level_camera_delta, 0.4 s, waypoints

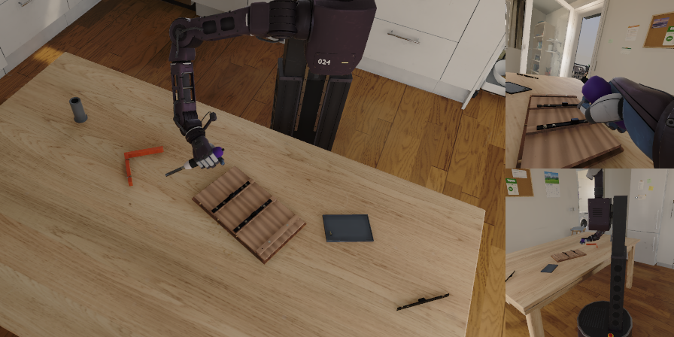R -41 1116 874, 60 69 -40, 2 -51 -86, 0, tips 30 51 87, 16 29 63, 5 27 62, -7 24 58, -18 24 54. Base. Camera 1208, 4 79 62, 100 -6 0

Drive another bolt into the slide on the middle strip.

R432538564514487526500t498510494i500509478m501512485r498511485l501510486 B500500500
